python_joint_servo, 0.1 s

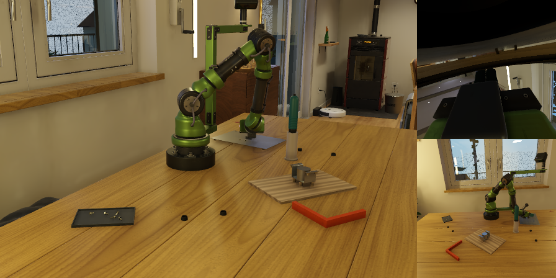R joints -34 46 24 135 101 62 -23, 58 411 799, -41 84 -36, -90 -44 0, 6. Camera 716 -1305 1244, -43 87 -26, 90 45 1
arm.servo_j([-0.599, 0.797, 0.411, 2.357, 1.771, 1.083, -0.407])
arm.gripper.move(0.006)

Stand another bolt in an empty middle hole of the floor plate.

arm.servo_j([-0.601, 0.813, 0.407, 2.352, 1.772, 1.087, -0.420])
arm.gripper.move(0.000)
